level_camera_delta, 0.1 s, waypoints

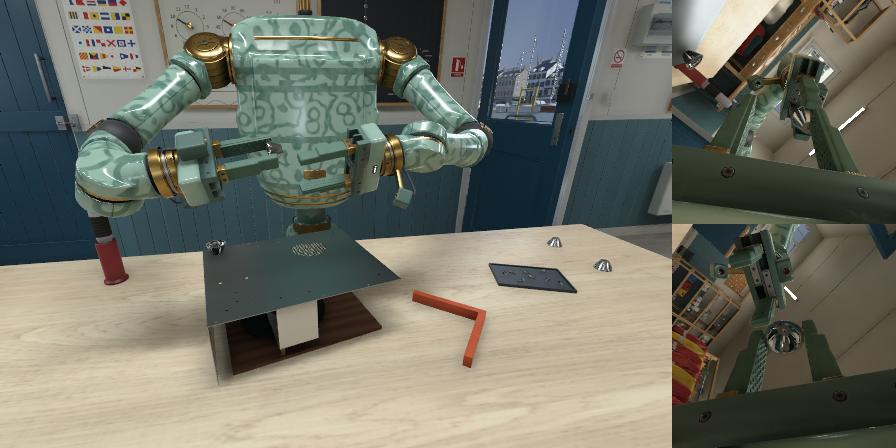R -104 63 476, 94 -14 30, -33 -51 79, 35. L -47 98 491, -94 14 -31, 5 -85 -53, 52. Base. Camera 364, 0 35 94, 100 1 0

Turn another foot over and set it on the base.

R499500499499499500494 L498500500499500499500 B504552503
